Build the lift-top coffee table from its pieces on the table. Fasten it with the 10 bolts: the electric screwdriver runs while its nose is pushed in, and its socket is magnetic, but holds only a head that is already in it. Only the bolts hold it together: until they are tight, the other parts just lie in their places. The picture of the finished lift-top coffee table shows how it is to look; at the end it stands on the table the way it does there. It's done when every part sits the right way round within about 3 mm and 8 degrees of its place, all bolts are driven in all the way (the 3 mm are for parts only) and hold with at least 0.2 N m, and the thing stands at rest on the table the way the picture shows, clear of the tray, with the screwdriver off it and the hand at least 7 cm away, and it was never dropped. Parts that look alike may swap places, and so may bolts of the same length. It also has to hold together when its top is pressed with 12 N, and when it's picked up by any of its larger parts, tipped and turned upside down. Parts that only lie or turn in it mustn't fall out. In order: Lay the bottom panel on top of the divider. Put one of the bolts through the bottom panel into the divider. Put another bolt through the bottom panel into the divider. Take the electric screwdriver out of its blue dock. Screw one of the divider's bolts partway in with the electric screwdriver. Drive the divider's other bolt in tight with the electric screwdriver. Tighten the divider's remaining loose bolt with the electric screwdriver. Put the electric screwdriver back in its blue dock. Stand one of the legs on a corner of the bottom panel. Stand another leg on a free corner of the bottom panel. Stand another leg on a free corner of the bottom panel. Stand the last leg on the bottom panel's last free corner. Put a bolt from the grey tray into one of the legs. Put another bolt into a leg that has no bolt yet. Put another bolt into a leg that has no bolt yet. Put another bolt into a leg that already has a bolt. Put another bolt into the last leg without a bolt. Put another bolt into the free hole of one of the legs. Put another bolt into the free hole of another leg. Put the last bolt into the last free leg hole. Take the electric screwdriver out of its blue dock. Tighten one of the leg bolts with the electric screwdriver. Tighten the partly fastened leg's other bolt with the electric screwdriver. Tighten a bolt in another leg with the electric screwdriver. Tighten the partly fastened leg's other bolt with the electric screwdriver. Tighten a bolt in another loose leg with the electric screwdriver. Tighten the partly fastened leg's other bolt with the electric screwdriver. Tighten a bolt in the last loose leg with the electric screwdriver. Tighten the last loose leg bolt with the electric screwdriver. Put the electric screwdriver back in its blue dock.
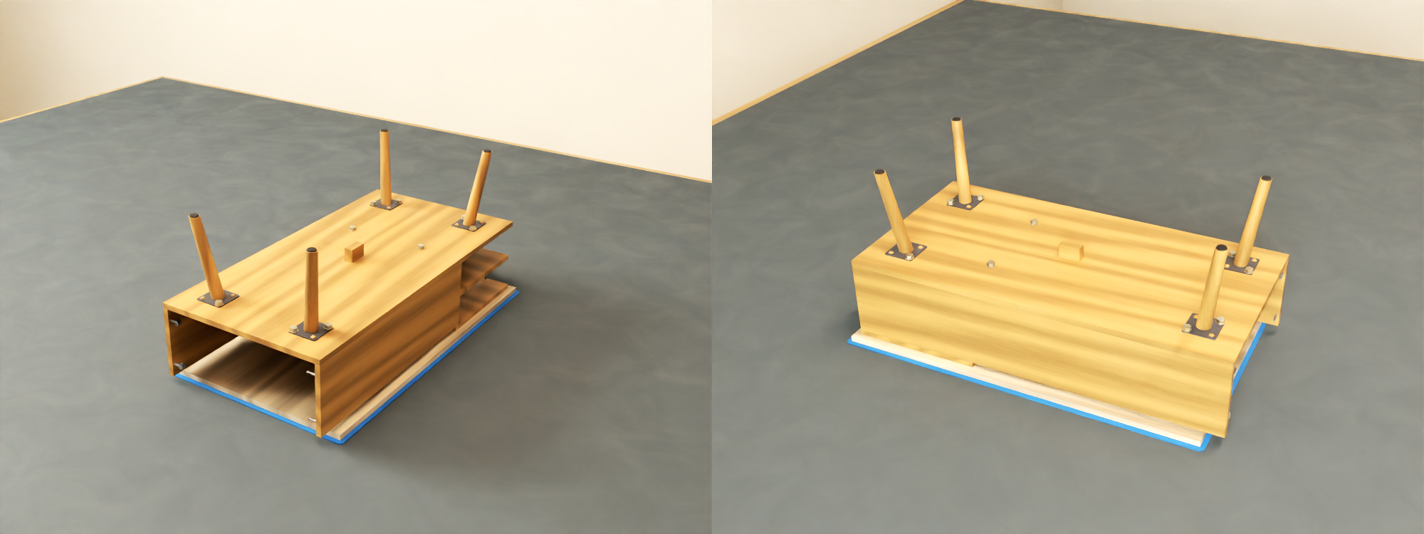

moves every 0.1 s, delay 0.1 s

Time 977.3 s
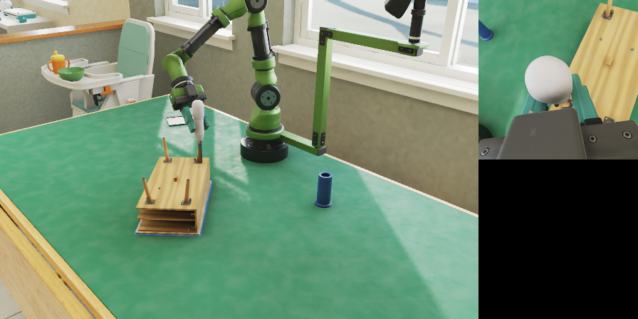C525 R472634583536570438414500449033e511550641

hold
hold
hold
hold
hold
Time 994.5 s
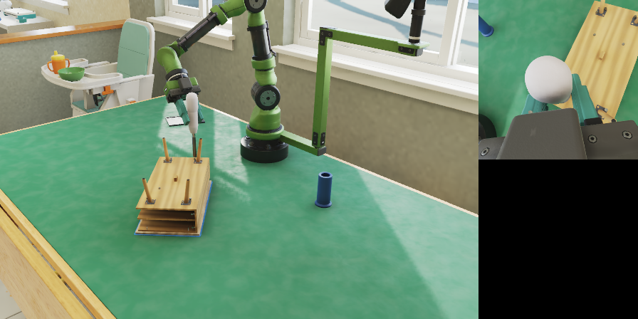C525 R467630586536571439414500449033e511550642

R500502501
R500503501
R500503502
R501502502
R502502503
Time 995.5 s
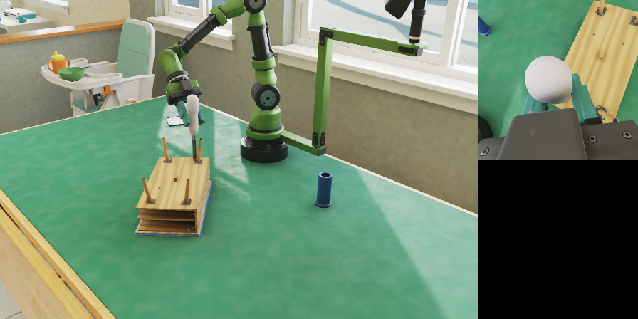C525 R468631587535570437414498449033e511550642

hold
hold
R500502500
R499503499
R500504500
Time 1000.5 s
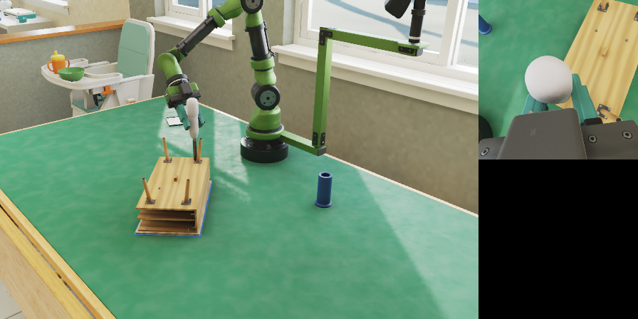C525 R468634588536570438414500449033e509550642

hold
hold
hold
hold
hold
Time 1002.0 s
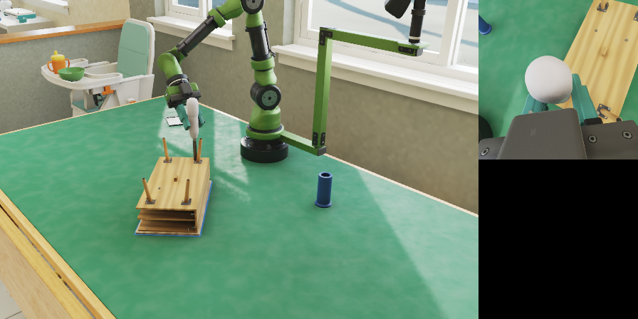C525 R468634588536570438414500449033e509550641

hold
hold
hold
hold
hold
hold
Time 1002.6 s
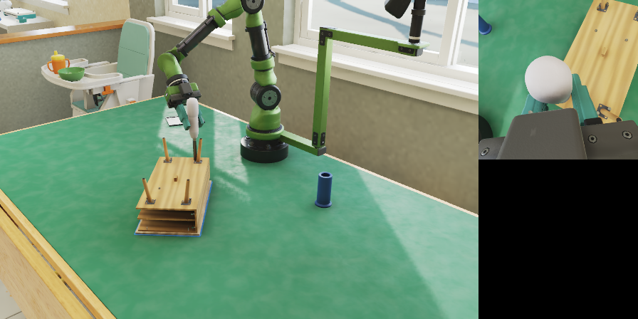C525 R468634588536570438414500449033e509550641

hold
hold
hold
hold
hold
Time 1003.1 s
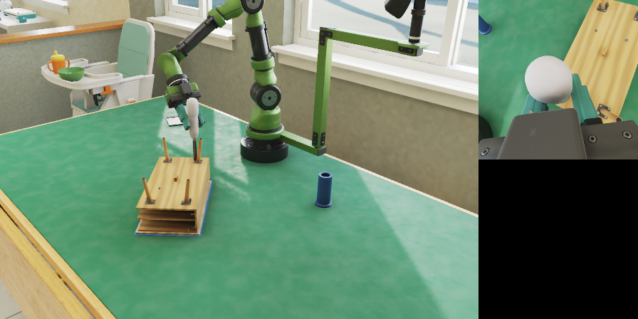C525 R468634588536570438414500449033e509550641

hold
hold
hold
hold
hold
hold
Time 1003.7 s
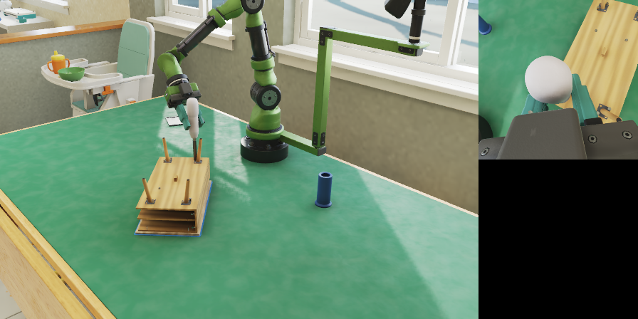C525 R468634588536570438414500449033e509550641

hold
hold
hold
hold
hold
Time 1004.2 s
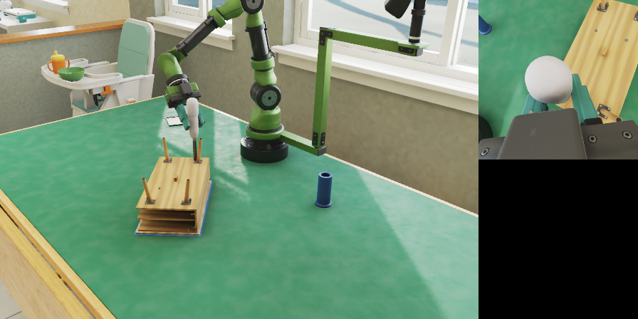C525 R468634588536570438414500449033e509550641

hold
hold
hold
hold
hold
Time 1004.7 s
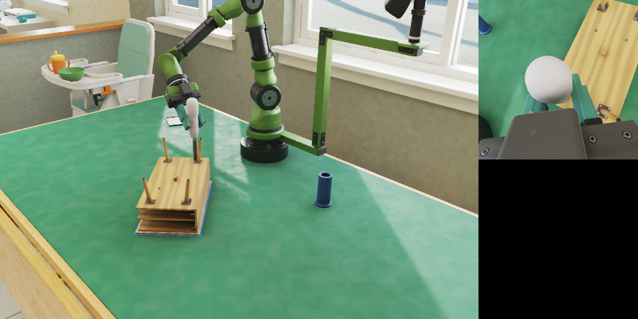C525 R468634588536570438414500449033e509550641

hold
hold
hold
hold
hold
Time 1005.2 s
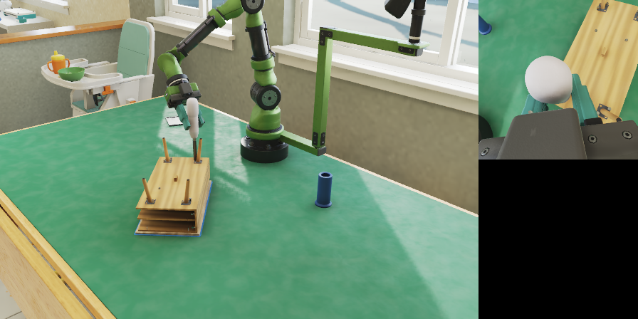C525 R468634588536570438414500449033e509550641

hold
hold
hold
hold
hold
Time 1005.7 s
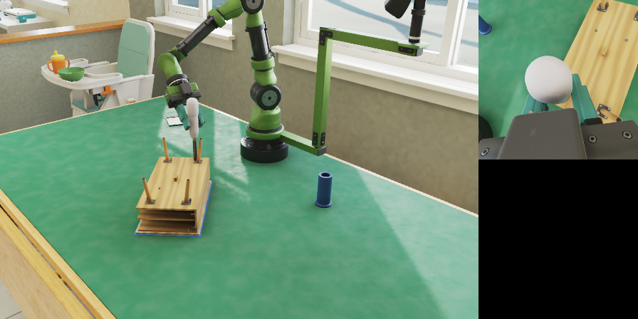C525 R468634588536570438414500449033e509550641

hold
R501505501
R501501500
R501497499
R500493499
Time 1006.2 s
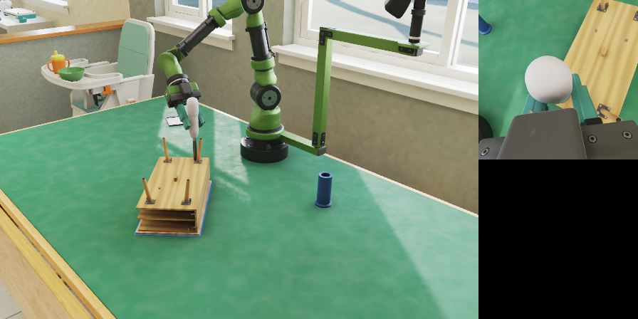C525 R468633588536570439414500449033e510550641

R500491499
R499489501
R497492502
R494493503
R488494503
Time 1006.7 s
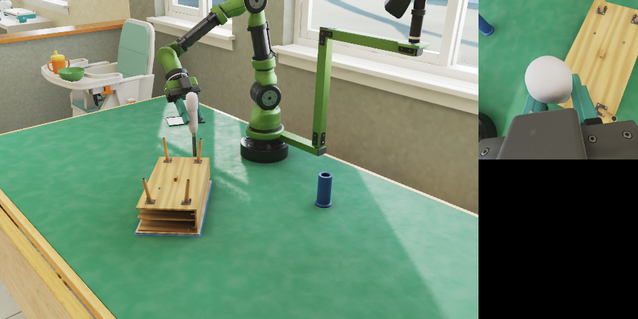C525 R467629588536571439414500449033e511550641

R477495502
R469497502
R469497502
R473497501
R481500500
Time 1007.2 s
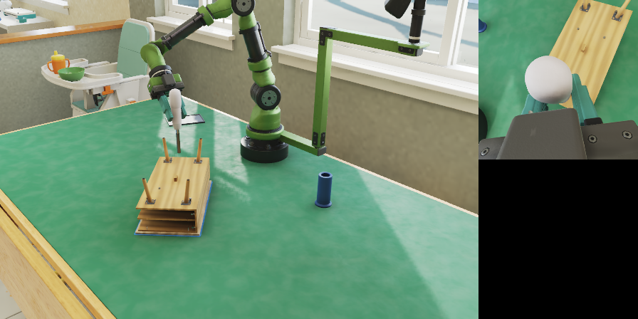C525 R453627589536571439414500449033e500552639

R489503499
R495504498
R497503498
hold
hold
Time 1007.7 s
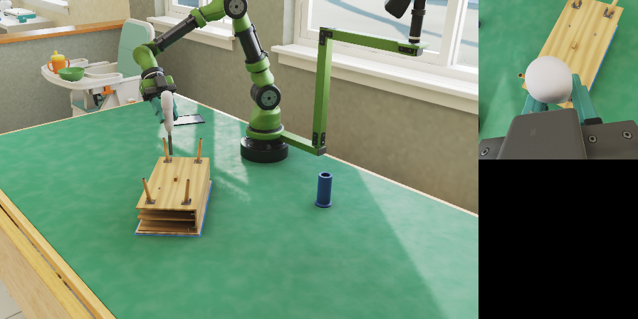C525 R449629588536571439414500449033e497554638

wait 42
R500501499
R500503498
R500504499
R500503500
R500503500
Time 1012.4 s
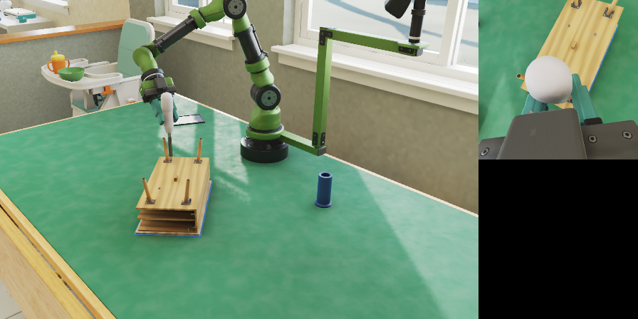C525 R449630588536571439414500449033e496554638

R501503500
R501503501
R500503501
R500503501
R500504501
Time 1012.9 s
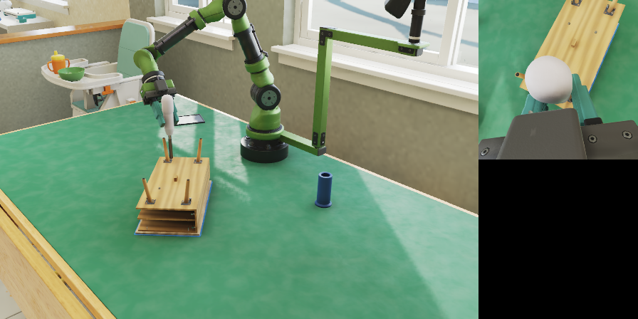C525 R449632588536571439414500449033e496554638

R500505501
R500506501
hold
hold
hold
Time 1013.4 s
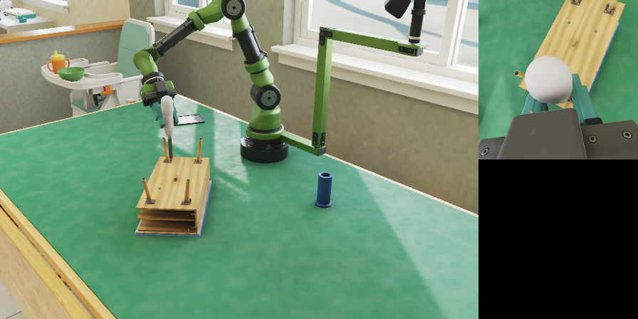C525 R449632589536570439414500449033e495554638

hold
hold
hold
R501505501
R501506501
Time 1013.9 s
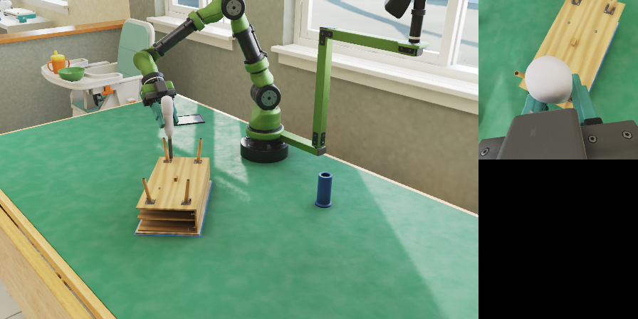C525 R449632589536570439414500449033e495554638

R501506501
R500506501
hold
R501507501
hold
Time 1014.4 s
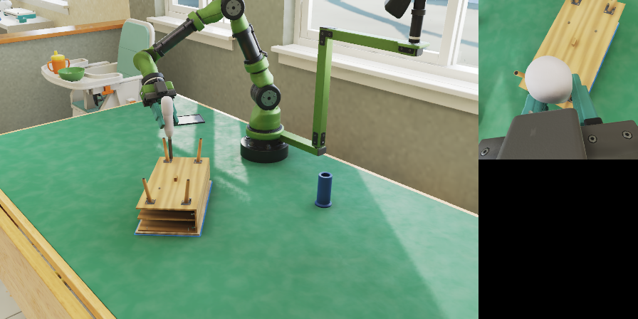C525 R449633589536570438414500449033e495554638

hold
R501506501
hold
hold
R501507501
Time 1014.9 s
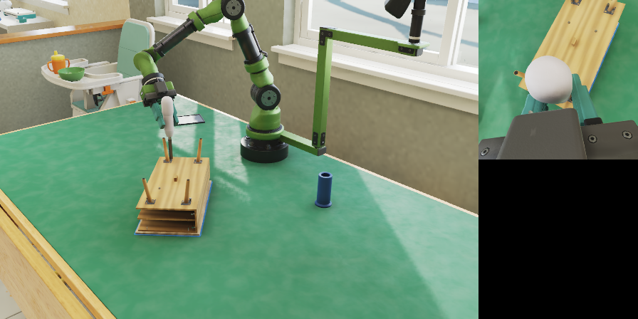C525 R449633589536570438414499449033e495554638

hold
hold
hold
hold
hold
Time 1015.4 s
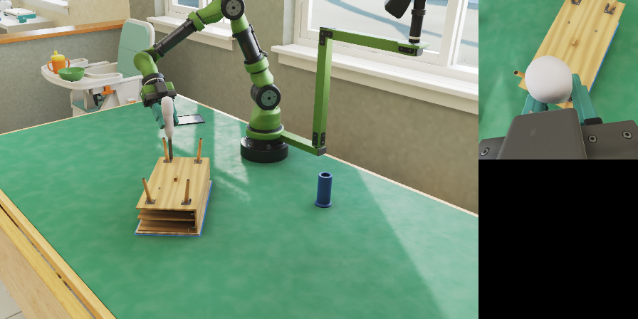C525 R449633589536570438414499449033e495554638

R501507501
hold
hold
R501508501
hold
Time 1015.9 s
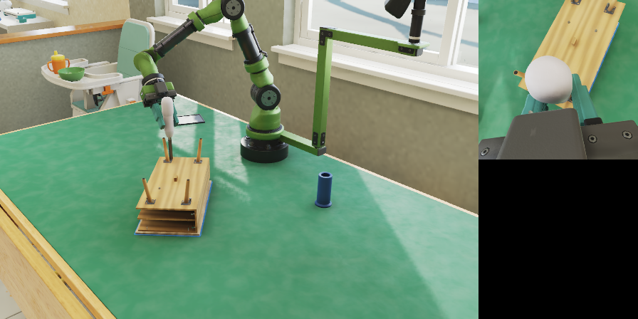C525 R449633589536570438414499449033e495554638

R501507501
hold
hold
R501507501
hold
